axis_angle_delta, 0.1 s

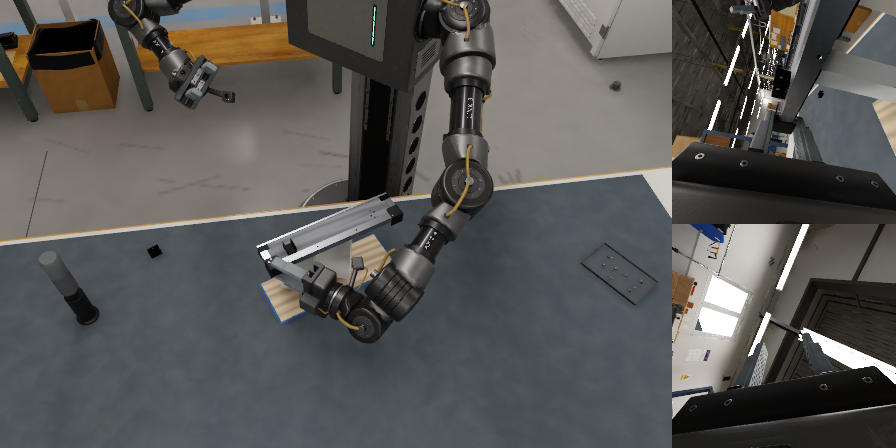R 476 -118 384, 35 71 61, -87 0 50, 49. L 655 200 181, 6 -100 0, 0 0 -100, 27. Base. Camera 1095 637 1099, -51 -35 -78, -57 82 1

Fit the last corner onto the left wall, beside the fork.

right position: -0.1 0.0 0.0
left position: -0.1 -0.1 0.0; rotation: -0.32 -0.13 -0.94 0.3; gripper: 2.4
